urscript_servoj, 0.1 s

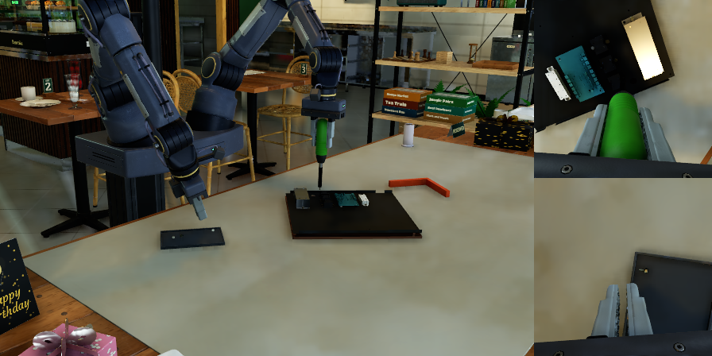R joints 20 44 3 108 -2 32 -79, 417 -218 48, -5 37 -93, 90 -40 -20, 7. L joints -6 40 4 92 -27 55 -48, 505 152 174, -1 -1 -100, -96 -27 1, 31. Torso joints 532. Base. Camera 1395 -1073 546, -63 71 -30, 75 67 1
servoj([0.3426, 0.7608, 0.0486, 1.8788, -0.0380, 0.5528, -1.3869]) # right
rq_move(238) # right
servoj([-0.1110, 0.6913, 0.0704, 1.6029, -0.4762, 0.9652, -0.8410]) # left
rq_move(183) # left
set_torso([0.532])
set_base([0.000, 0.000, 0.0000])

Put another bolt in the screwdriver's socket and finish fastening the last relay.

servoj([0.2853, 0.7331, -0.0023, 1.8994, -0.1897, 0.5346, -1.5911]) # right
rq_move(235) # right
servoj([-0.1118, 0.6887, 0.0713, 1.6023, -0.4753, 0.9687, -0.8415]) # left
rq_move(254) # left
